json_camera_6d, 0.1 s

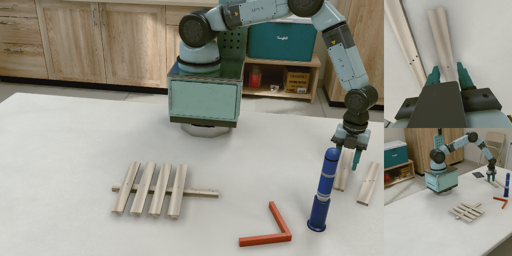R 488 112 1184, -1 88 47, -89 -22 40, 44. Camera 682, 1 -88 -47
{"arm": {"position": [0.488, 0.112, 1.184], "rotation": [-0.456, 0.415, -0.787, -0.890, -0.225, 0.397], "gripper": 0.044}}

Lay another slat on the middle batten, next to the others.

{"arm": {"position": [0.488, 0.120, 1.188], "rotation": [-0.456, 0.415, -0.787, -0.890, -0.225, 0.397], "gripper": 0.044}}
